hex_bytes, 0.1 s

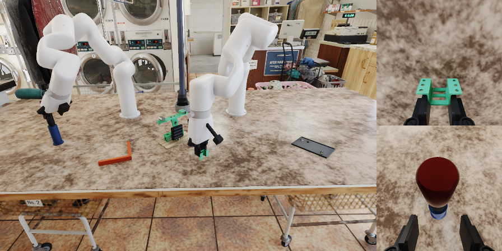R -611 356 868, -58 73 35, 51 0 86, 54. L 35 468 721, 0 100 0, -76 0 -65, 23. Camera 525, -1 45 89, 100 3 0

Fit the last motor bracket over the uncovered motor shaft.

8028008198018007F5655800800800800800800FFF
